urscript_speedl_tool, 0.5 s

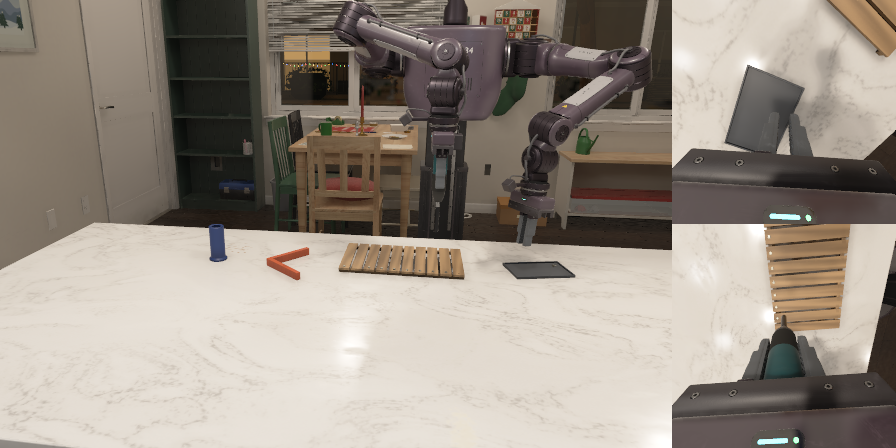R 246 276 1221, 0 100 0, 15 0 99, 33. L 479 439 1265, -9 100 -3, -36 0 93, 12. Base. Camera 1273, 0 30 95, 100 0 0

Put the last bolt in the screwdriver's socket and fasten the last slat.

speedl(in_tool([-0.001, 0.000, -0.002, 0.00, 0.00, 0.00]), a=5) # right
rq_move(255) # right
speedl(in_tool([-0.172, -0.062, 0.033, 0.00, -0.11, -0.01]), a=5) # left
rq_move(226) # left
set_base([0.000, 0.000, 0.000])
